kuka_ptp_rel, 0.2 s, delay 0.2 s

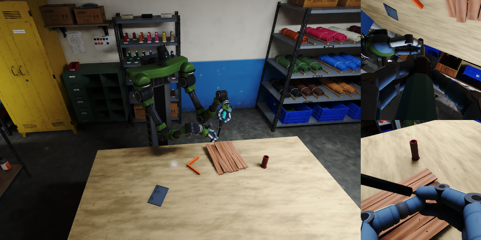R joints -12 31 101 61 -93 65, 680 61 985, 67 55 -50, 64 -77 1, 0, tips 0 -3 128, 12 3 130, -12 4 130. L joints 13 27 130 22 -102 -99, 604 178 1063, 49 -77 -41, 68 63 -37, 18, tips 0 19 145, 12 -17 146, -12 -16 146. Torso joints 458. Base. Camera 1522 -848 2000, -68 47 -57, 57 82 -1

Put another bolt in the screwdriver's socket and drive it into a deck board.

R: PTP_REL {A1 -0.58, A2 -2.22, A3 0.98, A4 -0.40, A5 4.35, A6 -2.54}
L: GRIP(3.7)
